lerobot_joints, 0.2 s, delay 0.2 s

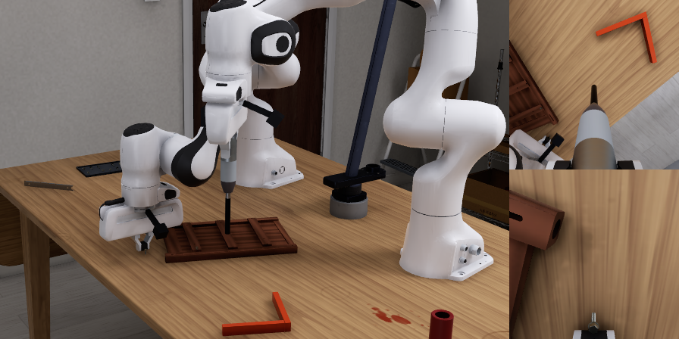R joints 65 47 -35 110 45 37 92, 581 -57 20, 0 0 -100, 100 0 0, 0. L joints -43 -17 55 131 16 61 -43, 530 234 321, -1 0 -100, 71 70 -1, 32. Camera 1359 1529 774, -54 -78 -31, -83 56 2
{"right_j1.pos": 65.2, "right_j2.pos": 47.0, "right_j3.pos": -34.7, "right_j4.pos": 110.5, "right_j5.pos": 44.5, "right_j6.pos": 36.7, "right_j7.pos": 91.8, "right_grip.pos": 0, "left_j1.pos": -43.5, "left_j2.pos": -17.1, "left_j3.pos": 55.5, "left_j4.pos": 130.7, "left_j5.pos": 15.8, "left_j6.pos": 60.5, "left_j7.pos": -42.6, "left_grip.pos": 40}

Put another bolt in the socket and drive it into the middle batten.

{"right_j1.pos": 65.7, "right_j2.pos": 46.8, "right_j3.pos": -34.9, "right_j4.pos": 110.3, "right_j5.pos": 44.1, "right_j6.pos": 37.0, "right_j7.pos": 92.4, "right_grip.pos": 0, "left_j1.pos": -43.4, "left_j2.pos": -17.2, "left_j3.pos": 55.4, "left_j4.pos": 130.6, "left_j5.pos": 15.9, "left_j6.pos": 60.7, "left_j7.pos": -42.7, "left_grip.pos": 0}
